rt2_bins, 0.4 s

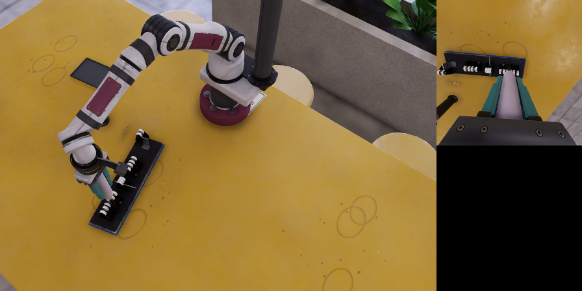R 496 -11 917, -1 0 -100, 96 29 -1, 29. Camera 673 495 1875, -41 -32 -85, -62 79 0

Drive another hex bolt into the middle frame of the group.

0 129 127 124 128 128 128 255
